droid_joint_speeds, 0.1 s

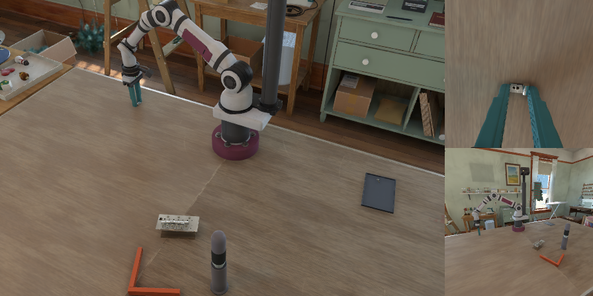R joints 96 55 82 -13 51 -21, -51 -474 772, 0 0 -100, 100 3 0, 23. Camera 989 457 1718, -66 -34 -67, -45 89 -1

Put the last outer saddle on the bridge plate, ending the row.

[-0.05, -0.28, 0.21, -0.05, 0.00, 0.01, 0.81]
